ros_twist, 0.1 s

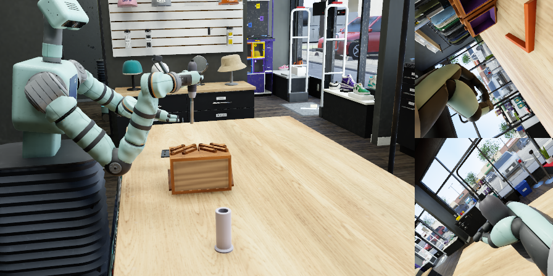R 539 -152 391, 28 96 3, 96 -28 -3, 0, tips 11 45 98, 17 27 97, 5 36 64. L 498 110 174, 85 43 -31, -47 88 -4, 0, tips 14 -34 90, 16 -44 91, 6 -36 59. Base. Camera 354 -1507 543, 16 95 -27, 99 -17 -3

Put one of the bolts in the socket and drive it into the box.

right_twist: {linear: {x: -0.030, y: 0.204, z: -0.004}, angular: {x: -0.03, y: 0.00, z: 0.39}}
right_gripper: {position: 0.000}
right_thumb: {thumb_x: 0.000, thumb_y: 0.000, thumb_z: 0.000}
right_index: {index_x: 0.000, index_y: 0.000, index_z: 0.000}
right_middle: {middle_x: 0.000, middle_y: 0.000, middle_z: 0.000}
left_twist: {linear: {x: 0.001, y: -0.025, z: 0.006}, angular: {x: 0.28, y: -0.29, z: -0.15}}
left_gripper: {position: 0.000}
left_thumb: {thumb_x: 0.000, thumb_y: 0.000, thumb_z: 0.000}
left_index: {index_x: 0.000, index_y: 0.000, index_z: 0.000}
left_middle: {middle_x: 0.000, middle_y: 0.000, middle_z: 0.000}
cmd_vel: {linear: {x: 0.000, y: 0.000}, angular: {z: 0.00}}
